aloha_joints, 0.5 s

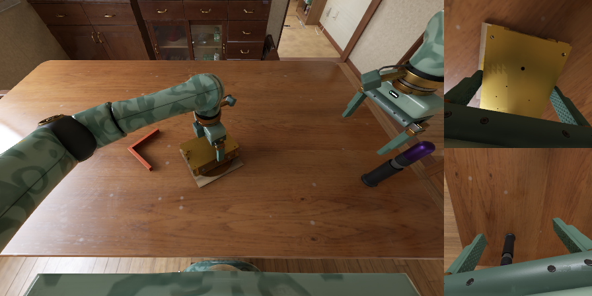R joints 76 67 -52 116 -144 138 68, 437 -343 223, 0 0 -100, 97 26 0, 110. L joints 77 15 -77 88 105 -115 47, 501 33 77, 2 -2 -100, -87 -49 -1, 107. Torso joints 271. Base. Head 0 55. Camera 167 0 535, 57 0 -82, 0 -100 0
[1.341, 0.267, -1.350, 1.536, 1.825, -2.002, 0.814, 0.97, 1.323, 1.165, -0.909, 2.020, -2.519, 2.402, 1.194, 1.00, 0.271, 0.000, 0.000, 0.000, -0.001, 0.961]

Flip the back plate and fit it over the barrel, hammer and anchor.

[1.345, 0.258, -1.350, 1.523, 1.827, -2.004, 0.813, 0.88, 1.321, 1.166, -0.908, 2.021, -2.519, 2.401, 1.195, 1.00, 0.271, 0.000, 0.000, 0.000, -0.001, 0.960]
